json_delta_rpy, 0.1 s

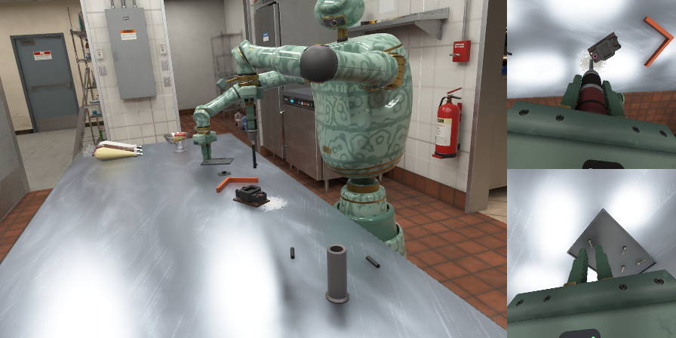R 532 -540 32, 0 0 -100, -88 -48 0, 14. L 470 103 280, 1 0 -100, -29 -96 0, 34. Base. Camera 785 1241 480, -25 -93 -28, -96 28 -8

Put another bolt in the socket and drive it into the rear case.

{"right": {"position": {"x": 0.0, "y": 0.0, "z": -3.0}, "rotation": {"roll": 0.0, "pitch": 0.0, "yaw": 2.0}, "grip": 0.10}, "left": {"grip": 0.21}}
